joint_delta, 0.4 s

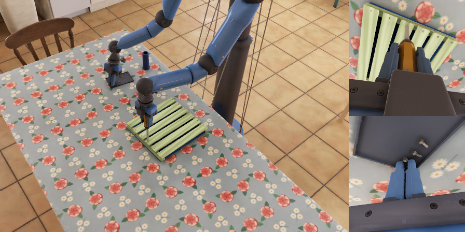R joints 26 13 54 22 -57 -68, 505 -346 19, 32 19 -93, -52 85 -1, 6. L joints -7 24 73 0 -97 22, 576 156 190, 0 1 -100, 26 -97 0, 29. Torso joints 826. Base. Camera 1132 1090 1414, -41 -54 -74, -81 59 2

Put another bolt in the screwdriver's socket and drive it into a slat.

R501494516499490503494 L501499504502495499472
